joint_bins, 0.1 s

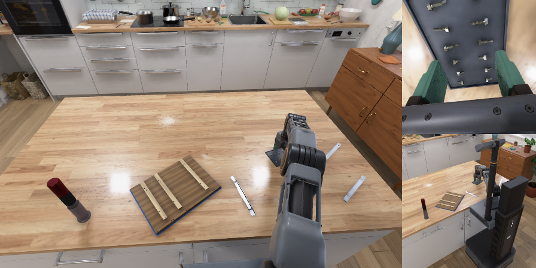R joints 26 75 38 0 66 48, 631 -277 30, 0 0 -100, -96 -28 0, 67. Torso joints 469. Base. Camera 23 161 743, 73 -5 -68, -7 -100 0

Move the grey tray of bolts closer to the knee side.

128 130 126 128 128 128 183 128 128 128 128
